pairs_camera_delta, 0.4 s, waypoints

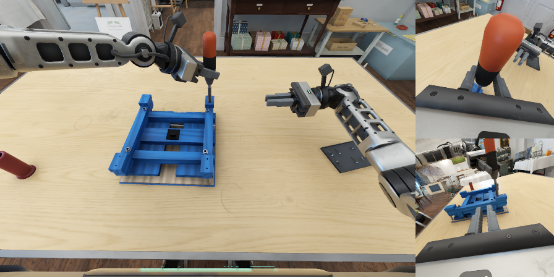R 193 -118 496, -100 3 6, 1 -79 62, 12. L 10 -200 481, 76 -5 65, 50 68 -53, 36. Base. Head 0 52. Camera 458, 0 -61 -79

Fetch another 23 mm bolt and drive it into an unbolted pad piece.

R: position x=+0 y=+0 z=+0 | L: position x=-41 y=-14 z=-43 rotation rx=-0.1 ry=-0.2 rz=+0.1 grip=-10 | base forward=+0 left=+0 turn_left=+0.0
